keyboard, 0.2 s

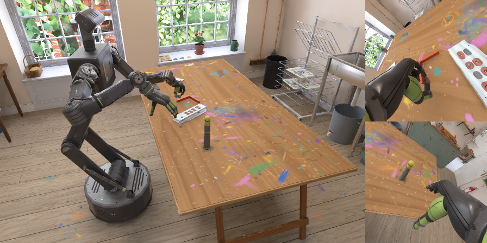R -116 660 1085, 0 100 0, 100 0 1, 96, tips 15 -12 123, 21 106 124, 4 106 125, -13 107 122, -28 104 102. L -48 887 1692, -3 100 2, -67 -1 -75, 11, tips 16 -28 107, 18 -63 108, 7 -45 63, -10 -43 56, -22 -42 51. Base. Camera 980, -2 55 84, 100 3 0

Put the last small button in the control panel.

L> d24 f6 s38 i1 e2 x11 thumb -1 6 2 index -1 -5 2 middle 0 0 1 little 1 1 1
